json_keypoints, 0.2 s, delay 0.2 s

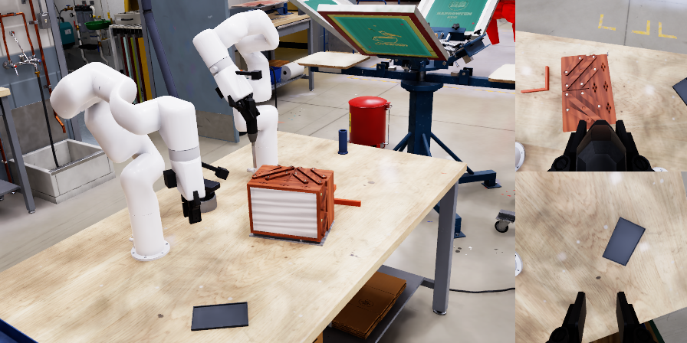R 399 -450 290, 0 0 -100, 88 -47 0, 34. L 284 -39 422, 53 8 -85, 16 -99 0, 32. Camera 1299 -1315 907, -57 73 -39, 80 59 -7
{"right": {"points": [399.5, -450.3, 409.7, 375.2, -437.7, 289.7, 423.4, -463.1, 289.7]}, "left": {"points": [220.8, -48.6, 523.4, 288.1, -64.7, 422.0, 280.1, -13.6, 421.7]}}

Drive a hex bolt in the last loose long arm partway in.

{"right": {"points": [399.4, -450.2, 409.7, 375.2, -437.7, 289.8, 423.4, -463.1, 289.7]}, "left": {"points": [220.2, -48.6, 524.5, 285.2, -49.1, 423.2, 282.1, -29.4, 423.1]}}
